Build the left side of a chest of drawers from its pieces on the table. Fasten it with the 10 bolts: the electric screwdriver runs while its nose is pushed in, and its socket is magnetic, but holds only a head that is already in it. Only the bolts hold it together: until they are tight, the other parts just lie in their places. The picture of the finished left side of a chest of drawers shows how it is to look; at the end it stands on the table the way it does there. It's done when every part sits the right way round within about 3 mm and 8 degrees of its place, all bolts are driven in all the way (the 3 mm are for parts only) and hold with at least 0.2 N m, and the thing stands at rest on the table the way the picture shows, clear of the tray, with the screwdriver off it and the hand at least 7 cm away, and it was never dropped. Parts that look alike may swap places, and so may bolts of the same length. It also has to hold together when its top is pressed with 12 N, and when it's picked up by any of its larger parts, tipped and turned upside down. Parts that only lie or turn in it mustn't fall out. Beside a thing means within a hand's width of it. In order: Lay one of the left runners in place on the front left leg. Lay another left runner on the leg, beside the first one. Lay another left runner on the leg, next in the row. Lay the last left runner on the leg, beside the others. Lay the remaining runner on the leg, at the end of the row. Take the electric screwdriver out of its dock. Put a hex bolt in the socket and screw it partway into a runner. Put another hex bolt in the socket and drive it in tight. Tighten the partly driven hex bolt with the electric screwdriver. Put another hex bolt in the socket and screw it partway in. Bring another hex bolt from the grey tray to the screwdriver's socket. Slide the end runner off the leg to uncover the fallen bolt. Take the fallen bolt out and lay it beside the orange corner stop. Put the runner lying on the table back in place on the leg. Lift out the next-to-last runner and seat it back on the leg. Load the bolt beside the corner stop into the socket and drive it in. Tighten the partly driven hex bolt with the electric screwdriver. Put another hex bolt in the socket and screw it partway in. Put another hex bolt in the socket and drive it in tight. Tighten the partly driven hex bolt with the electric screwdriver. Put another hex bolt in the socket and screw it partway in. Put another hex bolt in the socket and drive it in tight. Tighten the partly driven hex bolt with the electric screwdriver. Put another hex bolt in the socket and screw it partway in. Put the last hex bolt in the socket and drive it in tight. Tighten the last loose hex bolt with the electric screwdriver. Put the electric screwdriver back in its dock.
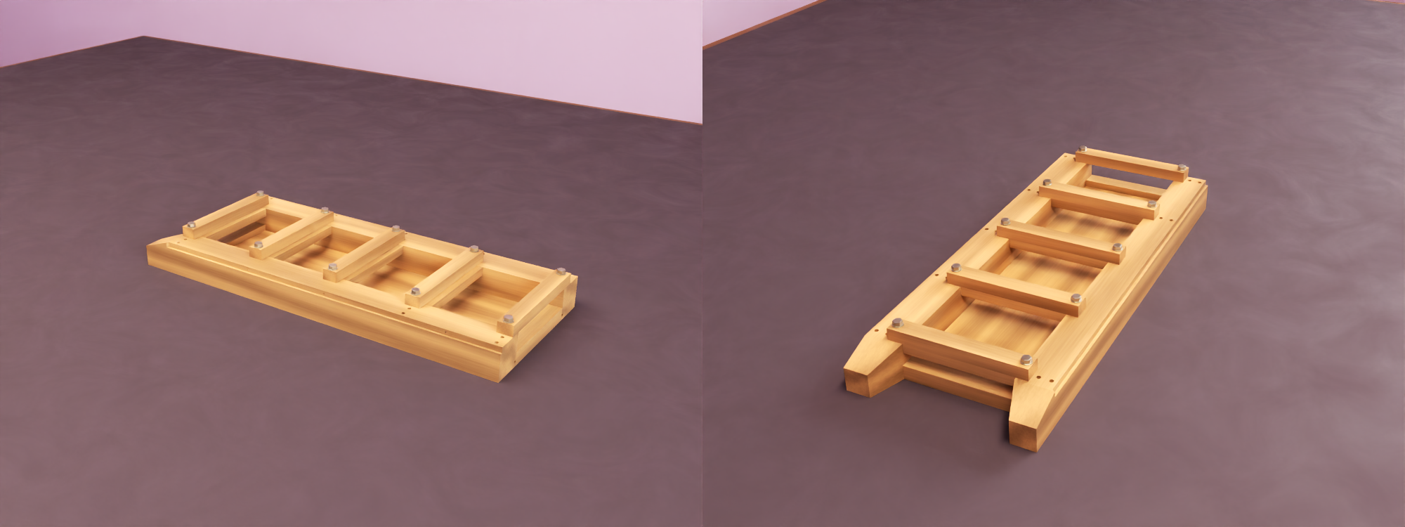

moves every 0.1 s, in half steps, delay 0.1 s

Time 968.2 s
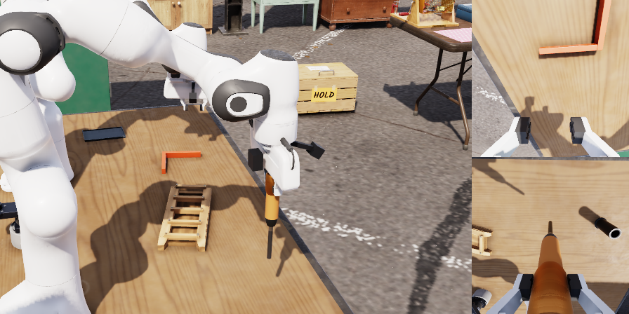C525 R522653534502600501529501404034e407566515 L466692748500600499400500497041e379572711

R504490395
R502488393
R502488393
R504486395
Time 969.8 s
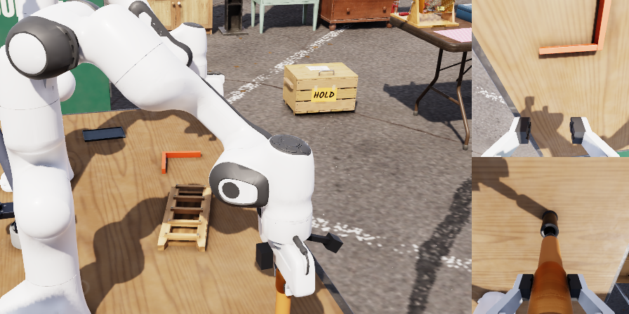C525 R525679487503600501528500404034e425569515 L466692748500600499400500497041e379572711

R500532502
R500522500
R500514500
hold
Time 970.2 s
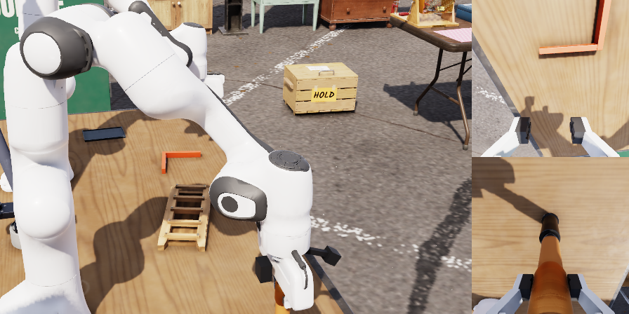C525 R525685487503600502528501404034e429570517 L466692748500600499400500497041e379572711

hold
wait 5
R500500500498500500526
hold
R500498500
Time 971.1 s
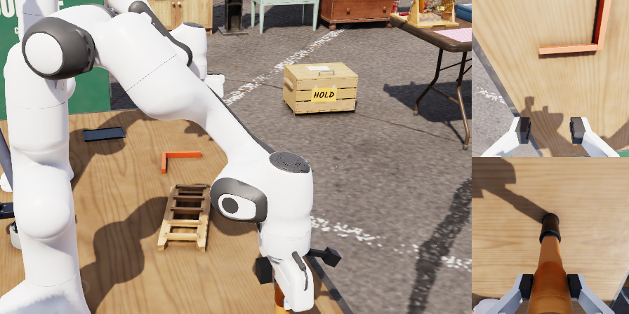C525 R525685487503600501528500404041e429570517 L466692748500600499400500497041e379572711

R500490500
R500476500
R498458500
R498446500
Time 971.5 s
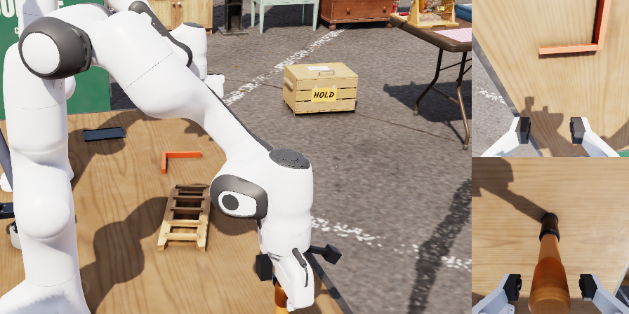C525 R525682487503600501528500404060e425569515 L466692748500600499400500497041e379572711

R500438500
R502442500
R502452500
R500470500
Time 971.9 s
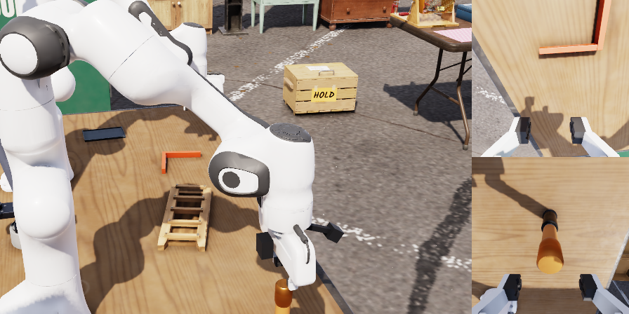C525 R525669487503600501528500404060e418568513 L466692748500600499400500497041e379572711

hold
R500498500
hold
hold
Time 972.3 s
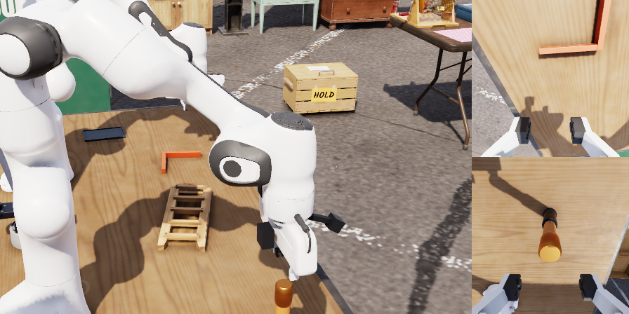C525 R525666487503600501528500404060e417567513 L466692748500600499400500497041e379572711

hold
hold
hold
hold
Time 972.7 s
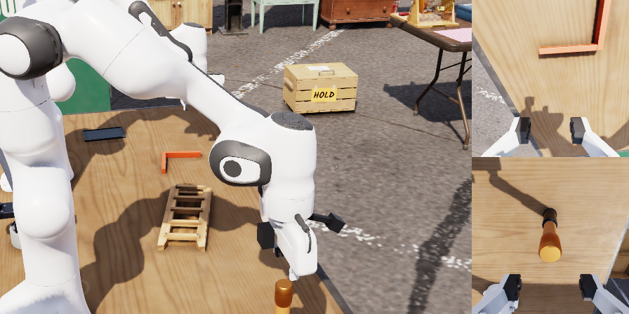C525 R525666487503600501528500404060e417567513 L466692748500600499400500497041e379572711

hold
hold
hold
hold
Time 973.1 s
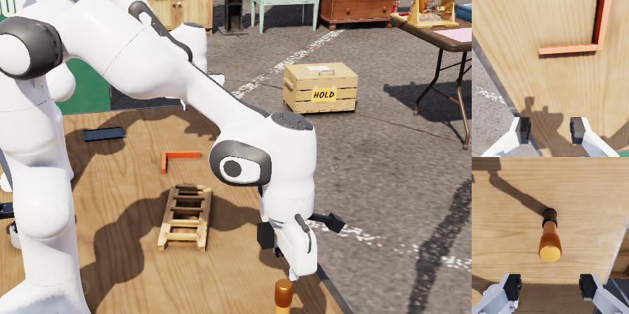C525 R525666487503600501528500404060e417567513 L466692748500600499400500497041e379572711

done
